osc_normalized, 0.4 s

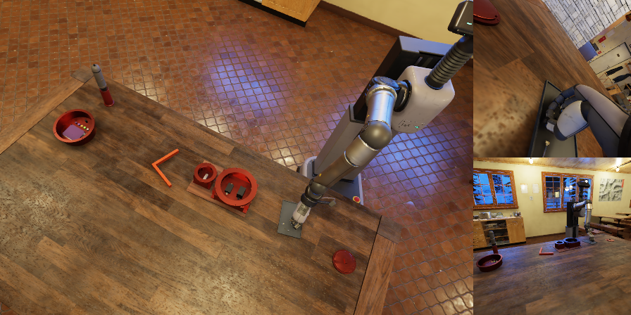R 489 -364 -1, 3 -1 -100, 89 -45 3, 0, tips 15 34 89, 16 45 90, 6 37 53, -8 36 47. Base. Camera 944 -670 1168, -52 1 -85, -14 99 10

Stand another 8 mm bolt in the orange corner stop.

[0.001, 0.000, 0.099, 0.000, 0.000, 0.000, 1.00, -0.007, -0.004, 0.006, 0.000, 0.000, 0.000, 0.000, 0.003, 0.007, 0.000, 0.000, 0.007, 0.000, 0.000, 0.000]
